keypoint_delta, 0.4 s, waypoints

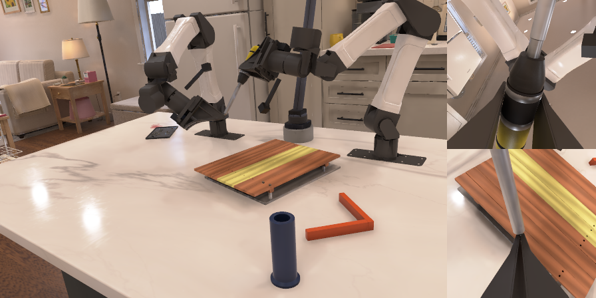R -34 262 1067, 74 61 -28, -2 -39 -92, 2. L 50 146 1112, -62 -12 77, -58 -59 -56, 32. Camera 411, -3 32 95, 100 10 0

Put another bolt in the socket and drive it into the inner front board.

R503507518498483461493485471 L509510510488484476473476480
